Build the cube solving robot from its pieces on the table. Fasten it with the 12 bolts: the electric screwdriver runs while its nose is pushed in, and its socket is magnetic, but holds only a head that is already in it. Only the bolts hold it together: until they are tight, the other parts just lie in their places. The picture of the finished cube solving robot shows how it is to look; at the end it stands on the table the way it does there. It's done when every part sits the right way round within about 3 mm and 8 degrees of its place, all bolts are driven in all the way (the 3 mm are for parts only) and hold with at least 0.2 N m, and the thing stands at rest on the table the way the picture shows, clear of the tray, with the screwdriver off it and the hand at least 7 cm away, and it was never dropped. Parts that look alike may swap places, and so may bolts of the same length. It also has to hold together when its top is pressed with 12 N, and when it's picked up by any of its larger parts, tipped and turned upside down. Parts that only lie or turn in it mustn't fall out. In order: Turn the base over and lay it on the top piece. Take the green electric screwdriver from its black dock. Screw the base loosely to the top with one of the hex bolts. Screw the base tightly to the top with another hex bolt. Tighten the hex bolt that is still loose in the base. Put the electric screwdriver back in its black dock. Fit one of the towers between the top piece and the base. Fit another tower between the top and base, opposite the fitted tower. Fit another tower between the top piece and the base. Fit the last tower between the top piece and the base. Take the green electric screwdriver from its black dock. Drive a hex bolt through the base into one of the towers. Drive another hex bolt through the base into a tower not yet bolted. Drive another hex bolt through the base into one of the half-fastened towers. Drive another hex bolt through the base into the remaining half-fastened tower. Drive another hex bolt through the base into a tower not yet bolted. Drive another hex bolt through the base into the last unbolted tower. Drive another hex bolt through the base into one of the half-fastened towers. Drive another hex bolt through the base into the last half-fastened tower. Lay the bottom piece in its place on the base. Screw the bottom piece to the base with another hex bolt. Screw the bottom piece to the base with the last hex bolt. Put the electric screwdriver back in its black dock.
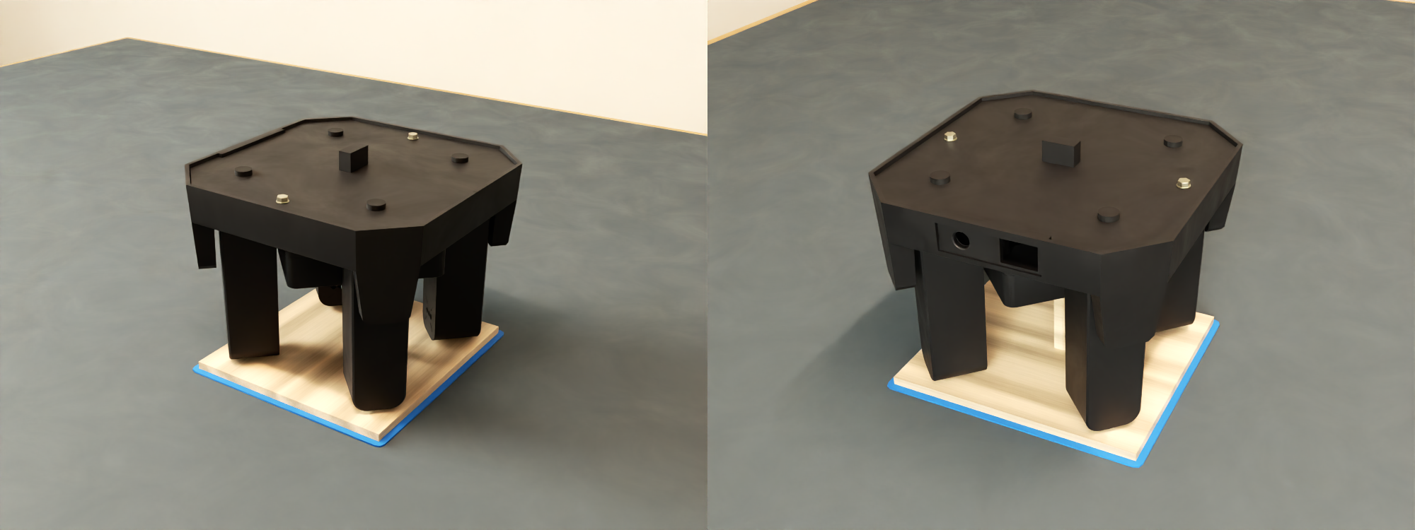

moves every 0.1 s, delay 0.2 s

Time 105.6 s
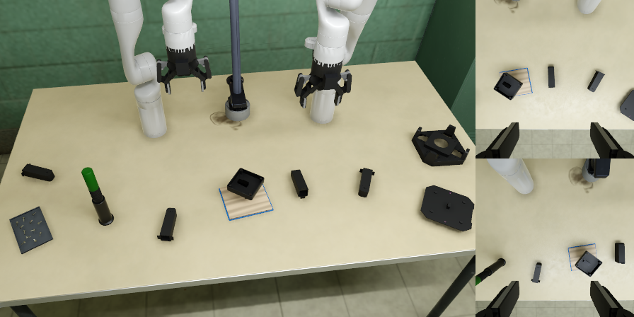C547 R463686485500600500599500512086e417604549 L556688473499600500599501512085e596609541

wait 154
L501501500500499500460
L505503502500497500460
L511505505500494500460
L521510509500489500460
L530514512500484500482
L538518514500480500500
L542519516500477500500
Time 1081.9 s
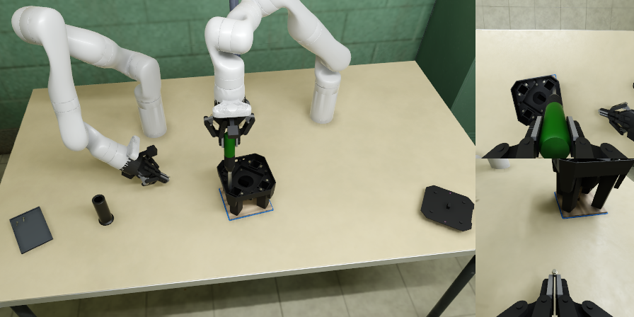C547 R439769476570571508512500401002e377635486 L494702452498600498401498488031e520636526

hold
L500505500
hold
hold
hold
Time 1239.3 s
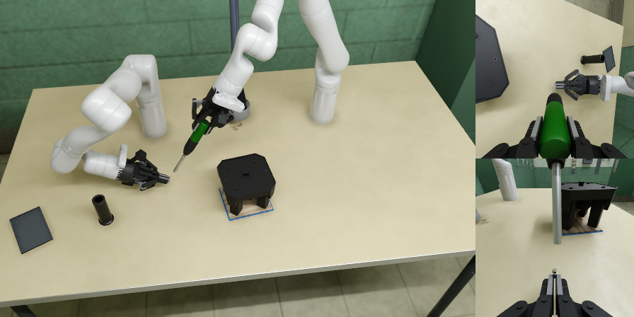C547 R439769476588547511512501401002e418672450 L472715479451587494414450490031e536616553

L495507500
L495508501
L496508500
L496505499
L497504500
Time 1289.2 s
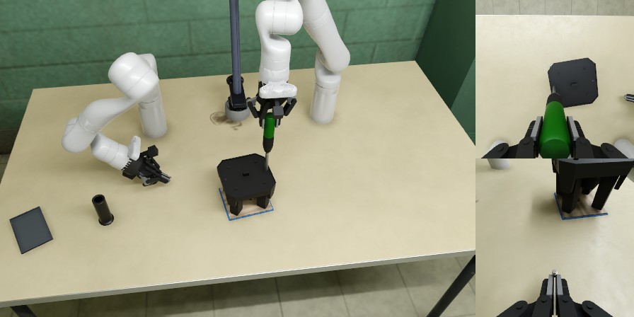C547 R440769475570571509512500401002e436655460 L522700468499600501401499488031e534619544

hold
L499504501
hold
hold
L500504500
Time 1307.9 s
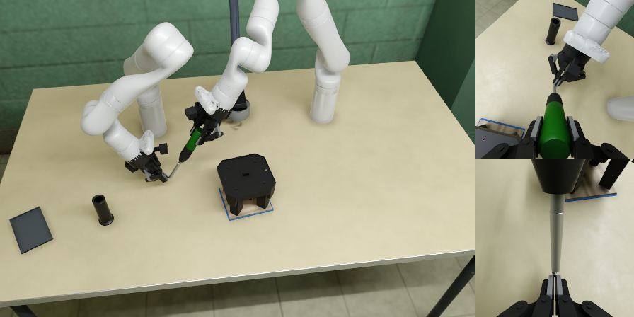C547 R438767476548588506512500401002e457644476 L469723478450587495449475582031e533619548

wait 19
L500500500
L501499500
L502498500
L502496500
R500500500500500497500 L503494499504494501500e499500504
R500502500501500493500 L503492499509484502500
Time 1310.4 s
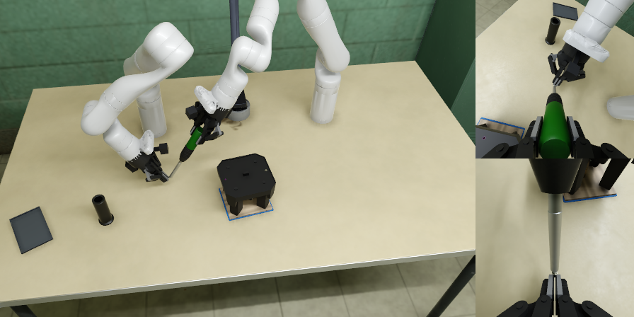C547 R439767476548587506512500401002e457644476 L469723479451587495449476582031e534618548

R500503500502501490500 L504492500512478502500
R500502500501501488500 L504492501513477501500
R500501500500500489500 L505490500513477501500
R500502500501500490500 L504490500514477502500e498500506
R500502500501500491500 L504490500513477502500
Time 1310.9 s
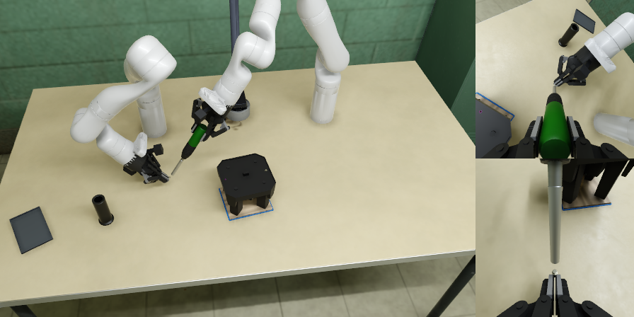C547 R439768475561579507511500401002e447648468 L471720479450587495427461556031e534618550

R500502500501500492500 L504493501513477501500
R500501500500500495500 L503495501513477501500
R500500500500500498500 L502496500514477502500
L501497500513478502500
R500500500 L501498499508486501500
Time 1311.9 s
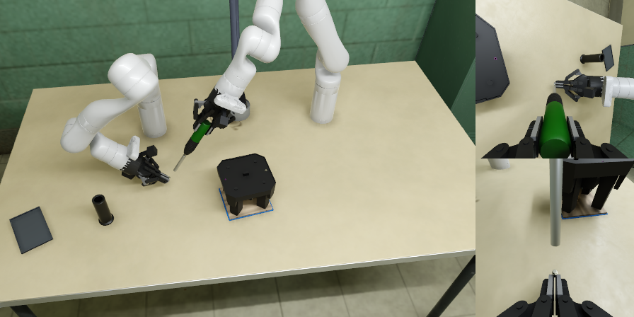C547 R439769475570571508512500401002e436655460 L473715479450586495414449490031e532618554

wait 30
L499501501
L497504501
L496507501
L495508499
L496508498e491505499
L496508499
L496506500
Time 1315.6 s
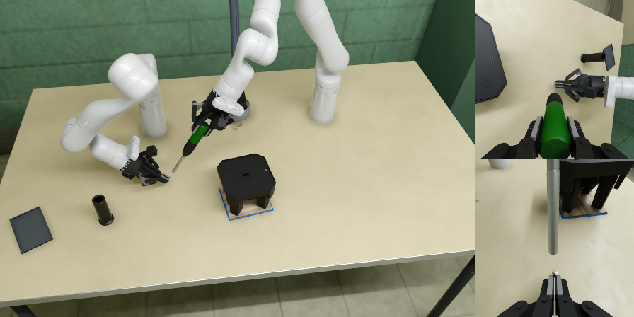C547 R439769475570571508512500401002e436655460 L472718479450586495414449490031e531619553

L496505499
L497504499
L498502500
L498501500
R500499500 L499501500
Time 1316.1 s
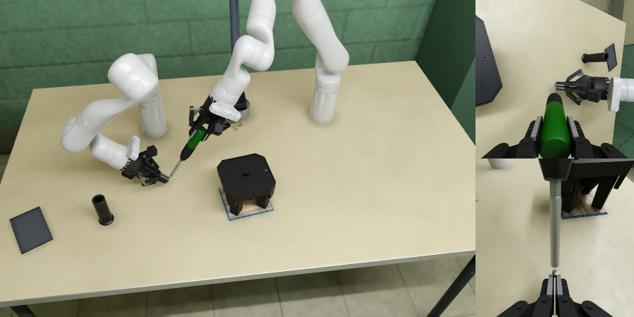C547 R439769475570571508512500401002e436655460 L470722479450586495414449490031e527621552

L499501500
L499501500
hold
hold
R500500500 L499500500
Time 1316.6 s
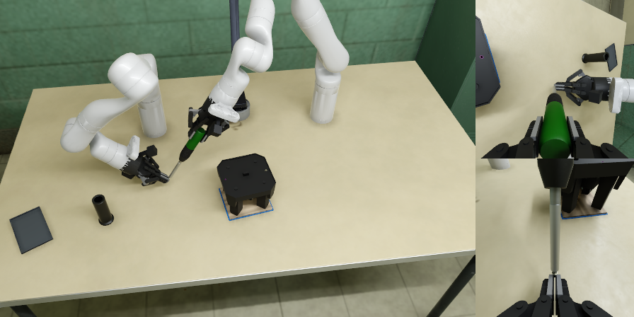C547 R439768476570571508512500401002e436655460 L469723479450586495414449490031e527622552

hold
L499501500
hold
hold
hold
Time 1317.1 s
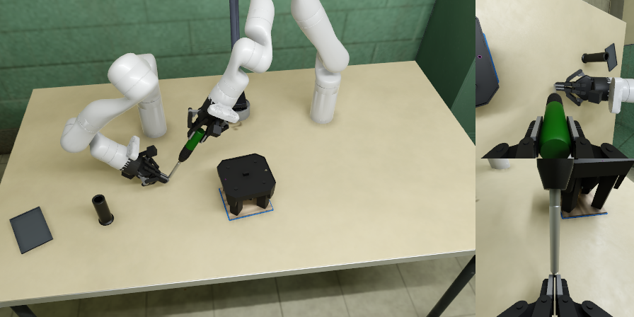C547 R439769475570571508512500401002e436655460 L468723479449586495415449490031e526622552

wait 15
R500499500500500500500
R500499500500500504500
R500498500499500509500 L499501500
R500497499499500513500 L499500500
R499497500499500514500
R499497500499500516500e544481531
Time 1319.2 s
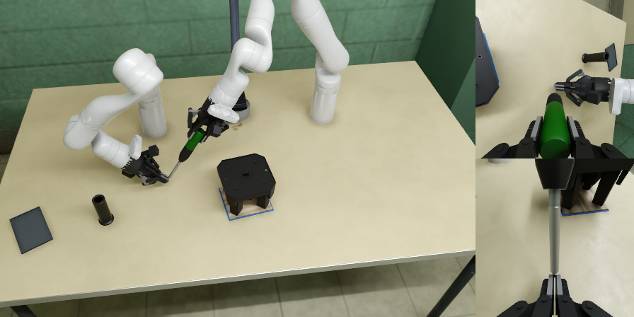C547 R439769475565575508512500401002e441652463 L468724479449586495415449490031e526622552

R499497500498500516500 L499500500500501500500
R500497499499500511500 L500500500497505500500
L499500500494510500500
R500499500500499500500 L499501500490517499500
L499500500488522499500
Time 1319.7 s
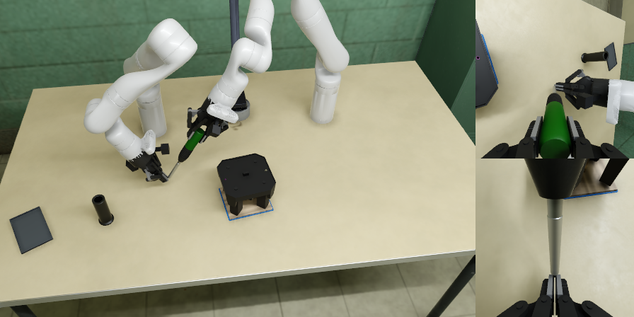C547 R438767475544590505511500401002e461642479 L468723479449586495414449493031e527622552

L500501500486524499500
L500500500486524499500e502499498
L500501500486524499500
L500501500486524499500
L500501500486524499500
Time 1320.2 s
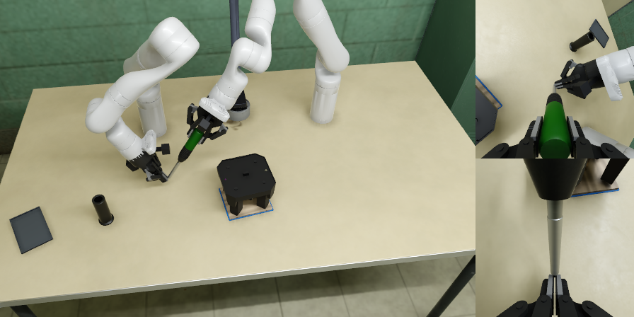C547 R438767475543590506512501401002e461642479 L468723479450586495419455537031e529621550

L500500500487523498500
L500500500488520499500
L500501500490516499500
L500500500495509499500
hold
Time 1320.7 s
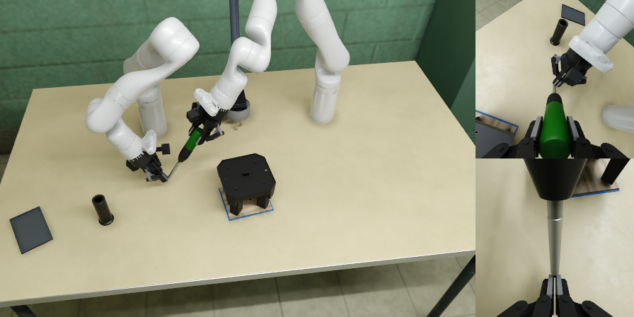C547 R438767475543590506512501401002e461642479 L468724478450586495443472577031e532619549

L500501500500501500500
hold
hold
hold
hold
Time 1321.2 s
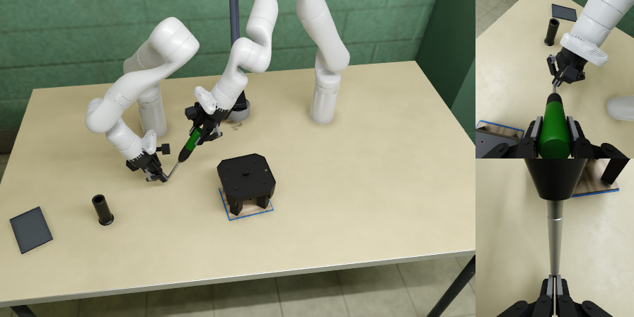C547 R438767475543590506512501401002e461642479 L468724478450586495450476583031e533619548

hold
L500500500
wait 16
R500499500500500498500 L500500500501498500500
R501499500500500494500 L500500500504493500500
R501500500501500493500 L499500500507488500500e493503503
R500500500500501495500 L498500500511482501500
R500499500500501498500 L499500500513477501500
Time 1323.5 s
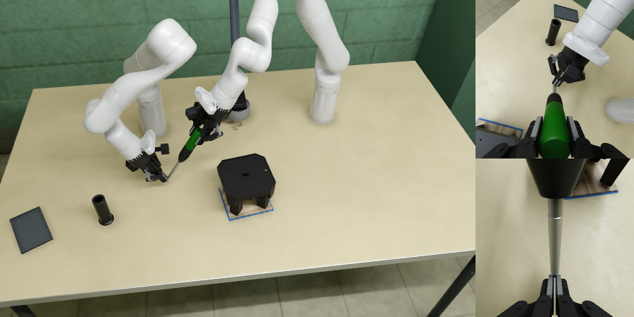C547 R438767475547588506512500401002e458643477 L468723478450586495446473580031e533619548

L499500500514476501500
L500501500514476501500
L500502500514476502500e492504503
L500501500514476501500
L499500500514476501500
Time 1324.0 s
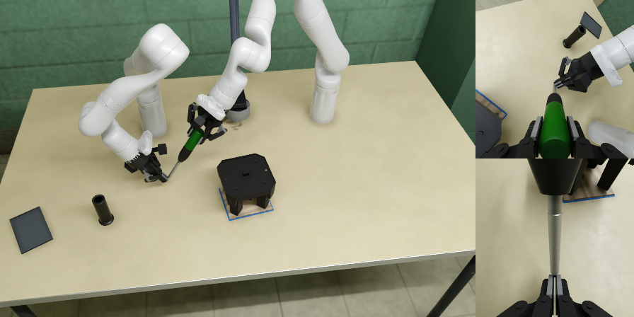C547 R438768475550586506511500401002e455644474 L468723478450586495422457545031e530620550

L499501500513477501500
L499501500511481501500
L498500500509486500500
L499499500504492500500
hold
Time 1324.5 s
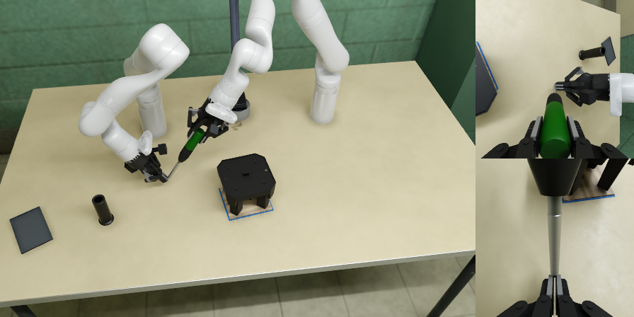C547 R438768475550586506511500401002e455644474 L468724479449586495414449497031e527622551

hold
hold
hold
hold
hold
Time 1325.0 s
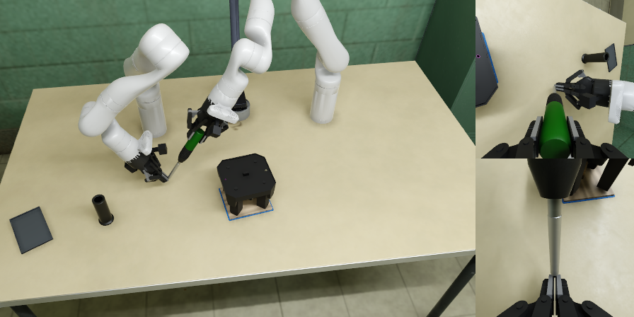C547 R438768475550586506511500401002e455644474 L468724479449586495415449489031e527622552

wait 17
R500500500500500500514 L500499500
R500500500500500500504
L500498500
R500500500
hold
hold
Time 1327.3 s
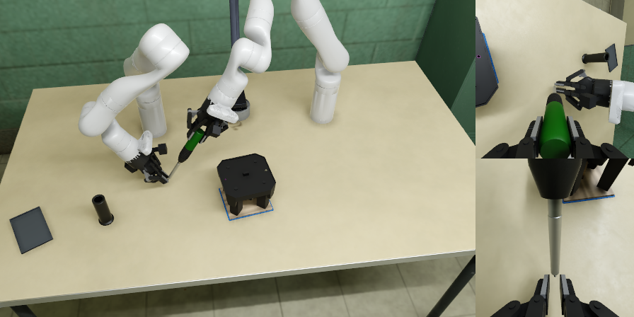C547 R438767475550586506511500401009e455644474 L468724479450586495414449489031e527622552

hold
hold
hold
hold
hold
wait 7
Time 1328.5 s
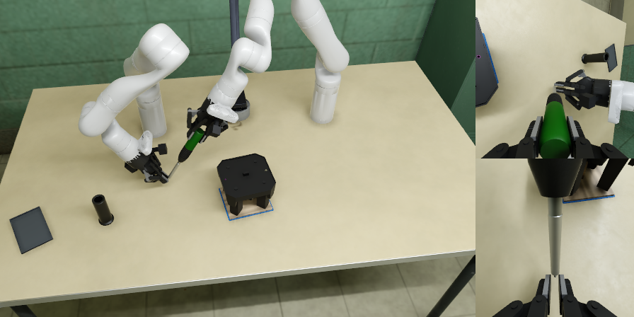C547 R438768475550586506511500401010e455644474 L468724479450586495415449489031e527622552

L500498500
R500500500500500498500 L501496500
R500501500501500494500 L503493500
R500502500501500490500e474516477 L504492500
R501502500501499487500 L504493501
R501502500501500486500 L503494501
R501502500502500487500 L503495501
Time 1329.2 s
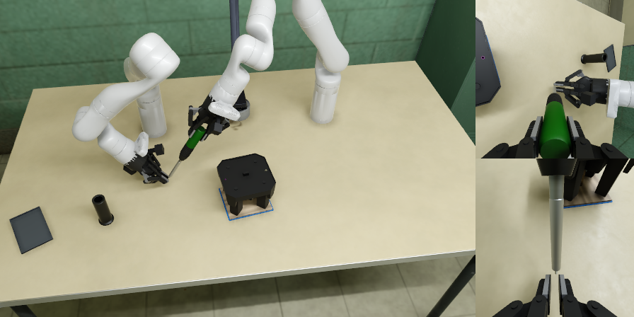C547 R439768475559581507512500401010e449647469 L469721479449586494415449490031e528621552

R500502500501500489500 L502496500
hold
hold
hold
hold
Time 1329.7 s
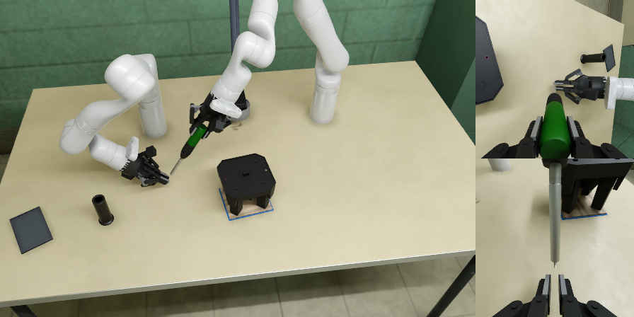C547 R439769475572569509512500401010e434655459 L470720479449586494415449489031e530620553

hold
hold
hold
hold
hold
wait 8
